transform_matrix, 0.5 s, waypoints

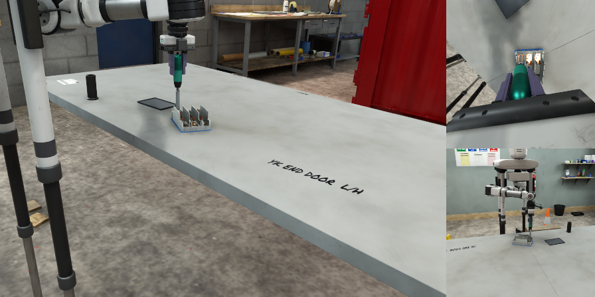R 646 -1 937, 0 1 -100, 97 -25 0, 31. Base. Camera -194 -1081 1210, 65 65 -38, 72 -70 4
matrix: 0.254 0.967 0.002 0.646 0.967 -0.254 0.006 -0.001 0.006 0.001 -1.000 0.937; gripper: 0.031
base: 0.000 0.000 0.000

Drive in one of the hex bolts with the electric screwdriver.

matrix: 0.254 0.967 -0.003 0.643 0.967 -0.254 0.006 -0.008 0.005 -0.004 -1.000 0.960; gripper: 0.001
